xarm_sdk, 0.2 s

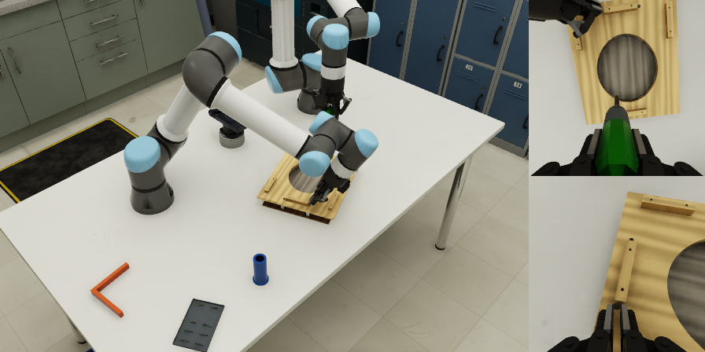R 516 -85 84, -40 -28 -87, -57 82 -1, 6. L 415 89 274, 0 -1 -100, -97 -26 0, 30. Camera 1286 -1002 1202, -56 51 -65, 69 72 -3
right.set_servo_cartesian([515.8, -84.5, 84.4, -179.6, -29.5, -145.5])
right.set_gripper_position(61)
left.set_servo_cartesian([414.8, 89.0, 274.4, 179.9, -0.6, -75.2])
left.set_gripper_position(298)

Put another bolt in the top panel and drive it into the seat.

right.set_servo_cartesian([517.1, -83.8, 83.4, -179.6, -29.5, -145.5])
right.set_gripper_position(3)
left.set_servo_cartesian([414.7, 89.0, 275.3, 179.8, -0.6, -75.2])
left.set_gripper_position(183)
